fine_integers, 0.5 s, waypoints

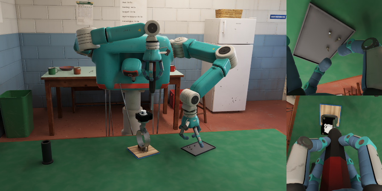R 410 70 359, 1 2 -100, 97 -25 0, 21, tips 0 -17 123, 18 0 122, 0 18 123, -16 0 123. L 406 263 59, -11 10 -99, 30 -95 -13, 19, tips 0 16 111, 96 0 109, 0 -16 111, -96 0 108. Base. Camera 1522 -62 587, -96 8 -27, 8 100 1
41044,7019,35930,-24776,-19154,-229,2093,0,-1681,12266,1810,0,12249,0,1753,12261,-1638,0,12277,40643,26269,5915,-29836,-4663,1431,1866,0,1616,11124,9591,0,10889,0,-1590,11118,-9622,0,10841,0,0,0

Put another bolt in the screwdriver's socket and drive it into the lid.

40999,6994,35869,-24775,-19157,-227,617,-100,412,10971,-1190,-400,10247,-300,-1243,10261,1407,-400,10176,40809,26777,2514,-31327,-455,41,1883,0,1631,11129,9593,0,10907,0,-1600,11113,-9629,0,10834,9,-2,0
